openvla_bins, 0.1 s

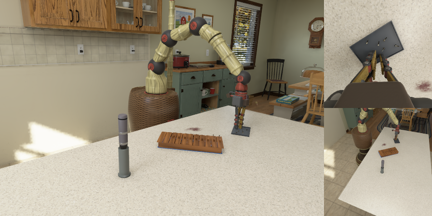R 443 101 1327, -2 96 26, -78 15 -61, 11. Base. Camera 474, 2 -96 -27

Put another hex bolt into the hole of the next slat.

128 129 128 128 127 128 21 128 128 128
